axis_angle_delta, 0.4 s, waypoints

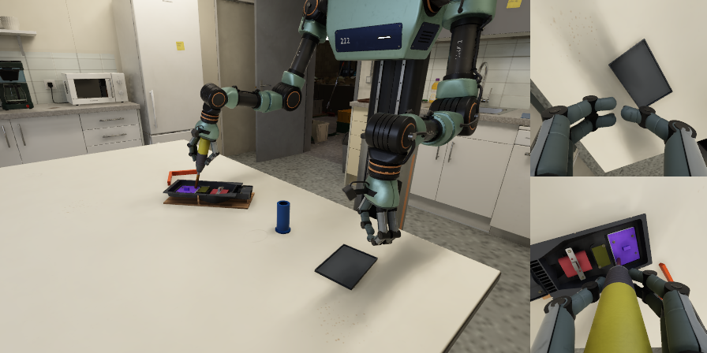R 521 -369 912, 13 -26 -96, 48 -83 29, 28, tips 0 -24 146, 12 21 146, -12 21 146. L 455 290 873, 0 -2 -100, -48 -88 1, 5, tips 0 12 129, 12 -11 131, -12 -10 130. Base. Camera 984 568 1221, -59 -73 -35, -78 63 0

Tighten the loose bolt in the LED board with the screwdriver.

right position: -0.9 1.6 -0.3; rotation: -0.86 -0.50 0.00 8.7; gripper: 1.3; thumb: 0.0 2.4 -0.9; index: 0.0 -2.1 -0.8; middle: 0.0 -1.7 -0.7
left position: 0.0 0.0 0.0; gripper: 0.5; thumb: 0.0 0.0 0.0; index: 0.0 0.0 0.0; middle: 0.0 0.0 0.0
base: 0.0 0.0 0.0
